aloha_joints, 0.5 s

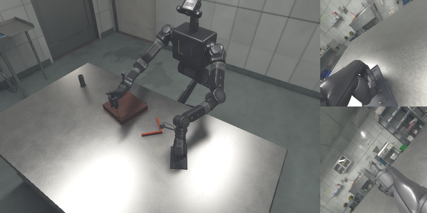R joints 60 8 -43 60 13 -5 114, 748 29 227, 40 92 5, 91 -40 6, 0, tips 66 94 79, 22 47 75, 5 41 71, -12 38 69, -29 44 72. L joints 62 34 -43 53 22 -66 52, 684 433 12, 4 3 -100, -77 -63 -5, 0, tips 17 -39 106, 19 -52 108, 6 -45 64, -10 -42 57, -22 -42 52. Torso joints 230. Base. Camera 1249 845 1059, -53 -51 -68, -69 72 1
[1.087, 0.585, -0.750, 0.924, 0.380, -1.143, 0.913, 0.00, 0.017, -0.039, 0.106, 0.019, -0.052, 0.108, 0.006, -0.045, 0.064, -0.010, -0.042, 0.057, -0.022, -0.042, 0.052, 1.040, 0.139, -0.758, 1.042, 0.235, -0.094, 1.991, 0.00, 0.066, 0.094, 0.079, 0.022, 0.047, 0.075, 0.005, 0.041, 0.071, -0.012, 0.038, 0.069, -0.029, 0.044, 0.072, 0.230, 0.000, 0.000, 0.000]

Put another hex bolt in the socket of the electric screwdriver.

[1.087, 0.585, -0.750, 0.923, 0.380, -1.143, 0.912, 0.01, 0.018, -0.044, 0.104, 0.020, -0.048, 0.106, 0.006, -0.044, 0.064, -0.010, -0.042, 0.057, -0.021, -0.042, 0.051, 1.167, 0.241, -1.036, 0.995, 0.408, 0.054, 2.109, 0.00, 0.065, 0.095, 0.079, 0.022, 0.047, 0.072, 0.005, 0.043, 0.067, -0.012, 0.039, 0.065, -0.029, 0.045, 0.072, 0.230, 0.000, 0.000, 0.000]
